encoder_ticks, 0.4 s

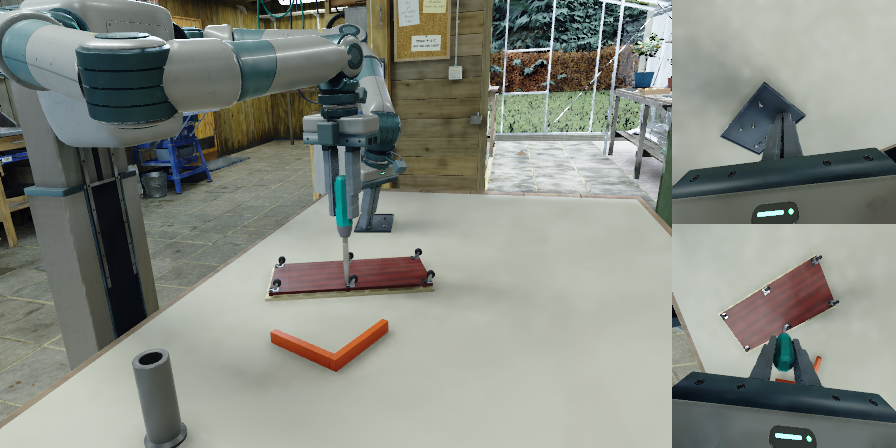R joints 79 30 -82 98 -99 94 -6, 615 -123 922, 0 0 -100, 96 -28 0, 28. L joints 92 31 -126 95 -83 68 29, 549 243 778, -23 13 -96, -50 -87 0, 2. Torso joints 715. Base. Camera 882 -897 1156, -33 89 -30, 94 33 -5
2949,2384,1120,3167,919,3121,1980,28,3096,2404,611,3126,1109,2818,2378,2,715,0,0,2048

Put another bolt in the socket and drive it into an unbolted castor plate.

2950,2383,1120,3166,919,3122,1980,0,3124,2427,654,3152,1141,2820,2310,0,715,0,0,2048
